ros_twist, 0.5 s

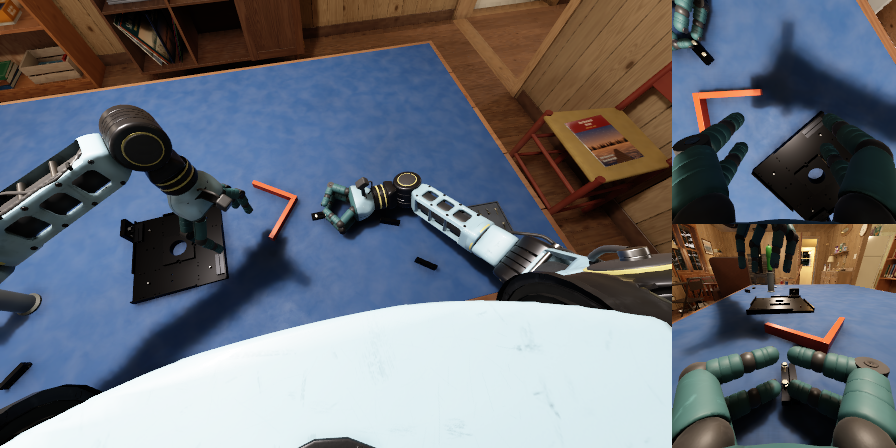R 426 -45 791, 2 99 -15, 100 -2 0, 6, tips 19 -12 109, 19 11 109, -19 11 109, -19 -11 109. L 386 151 889, -13 -15 -98, -77 64 0, 81, tips 19 48 131, 19 -49 131, -19 -49 131, -19 50 131. Base. Camera 113 -13 1359, 43 -10 -90, -22 -97 0

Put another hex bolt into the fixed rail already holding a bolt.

right_twist: {linear: {x: 0.001, y: -0.018, z: 0.013}, angular: {x: 0.00, y: 0.00, z: 0.00}}
right_gripper: {position: 0.010}
right_thumb: {thumb_x: 0.000, thumb_y: 0.000, thumb_z: 0.000}
right_index: {index_x: 0.000, index_y: 0.000, index_z: 0.000}
right_middle: {middle_x: 0.000, middle_y: 0.002, middle_z: 0.001}
right_ring: {ring_x: 0.000, ring_y: 0.000, ring_z: 0.000}
left_twist: {linear: {x: 0.044, y: -0.174, z: -0.079}, angular: {x: 0.06, y: -0.04, z: 0.66}}
left_gripper: {position: 0.036}
left_thumb: {thumb_x: 0.000, thumb_y: -0.037, thumb_z: -0.041}
left_index: {index_x: 0.000, index_y: 0.036, index_z: -0.042}
left_middle: {middle_x: 0.000, middle_y: 0.036, middle_z: -0.042}
left_ring: {ring_x: 0.000, ring_y: -0.037, ring_z: -0.041}
cmd_vel: {linear: {x: 0.000, y: 0.000}, angular: {z: 0.000}}
